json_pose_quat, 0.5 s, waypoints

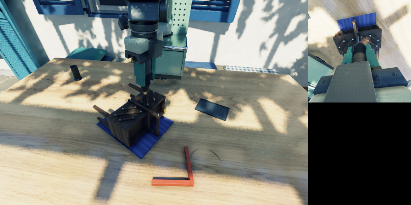R 451 -13 271, 0 0 -100, 87 -49 0, 32. Camera 816 60 502, -74 -9 -66, -14 99 1
{"arm": {"position": [0.451, -0.013, 0.271], "rotation": [0.002, 0.863, 0.506, 0.000], "gripper": 0.032}}

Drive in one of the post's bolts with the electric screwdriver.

{"arm": {"position": [0.463, 0.037, 0.277], "gripper": 0.022}}
